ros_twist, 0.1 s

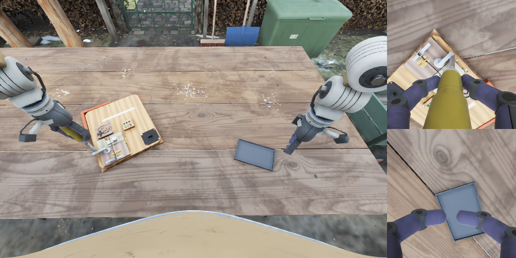R 339 -319 117, -1 0 -100, -77 64 0, 11, tips 0 -14 130, 0 13 131. L 354 369 150, 1 -2 -100, 18 98 -2, 22, tips 0 19 145, 0 -20 146. Base. Head 0 57. Camera 91 0 604, 54 0 -84, 0 -100 0

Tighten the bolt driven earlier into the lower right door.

right_twist: {linear: {x: 0.000, y: 0.000, z: 0.000}, angular: {x: 0.00, y: 0.00, z: 0.00}}
right_gripper: {position: 0.011}
right_thumb: {thumb_x: 0.000, thumb_y: 0.000, thumb_z: 0.000}
right_index: {index_x: 0.000, index_y: 0.000, index_z: 0.000}
left_twist: {linear: {x: 0.008, y: -0.009, z: -0.001}, angular: {x: 0.00, y: 0.00, z: 0.00}}
left_gripper: {position: 0.007}
left_thumb: {thumb_x: 0.000, thumb_y: 0.000, thumb_z: 0.000}
left_index: {index_x: 0.000, index_y: 0.000, index_z: 0.000}
cmd_vel: {linear: {x: 0.000, y: 0.000}, angular: {z: 0.00}}
head: {pan: 0.00, tilt: 0.00}
